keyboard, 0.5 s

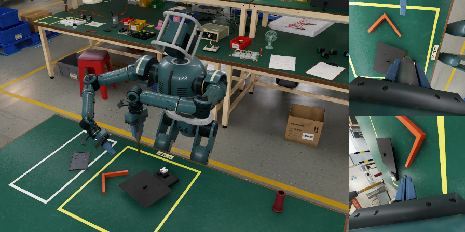R -328 1112 1415, 66 60 -46, -52 80 31, 2. L -183 946 1360, 0 100 1, 63 0 77, 37. Base. Camera 1202, 0 53 85, 100 1 0

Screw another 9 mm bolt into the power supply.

R> d53 r7 s20 k34 q17 j6 x2 L> x37
